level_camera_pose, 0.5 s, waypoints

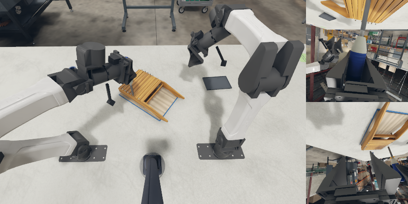R 188 455 541, -63 76 18, -27 1 -96, 70. L -91 420 415, 58 37 72, -77 -2 64, 37. Camera 1392, 0 84 55, 100 0 0
R547614385437576518473501404070 L477605354558537572423498564037

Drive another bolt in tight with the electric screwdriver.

L478607354558539571423498564027
